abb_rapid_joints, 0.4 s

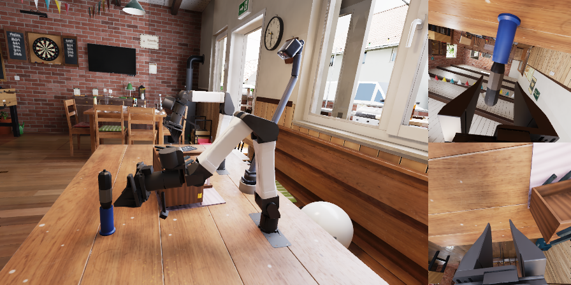R joints 1 -7 98 70 90 -4, 334 -298 179, 34 1 -94, -9 100 -2, 38. L joints 4 10 130 -39 81 -1, 556 241 123, 95 -22 -20, 22 97 -2, 64. Camera 474 923 483, -28 -93 -24, -96 27 7
T_ROB_R: MoveAbsJ [1.0,-7.2,97.9,69.6,89.8,-4.1], vmax, fine, tool0;
T_ROB_R: g_MoveTo 37.9;
T_ROB_L: MoveAbsJ [3.6,10.4,129.8,-38.5,80.5,-0.5], vmax, fine, tool0;
T_ROB_L: g_MoveTo 64.1;

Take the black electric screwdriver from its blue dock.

T_ROB_R: MoveAbsJ [-5.2,-12.6,105.2,68.1,86.8,-9.9], vmax, fine, tool0;
T_ROB_L: MoveAbsJ [3.7,11.3,128.2,-38.5,80.6,-0.5], vmax, fine, tool0;
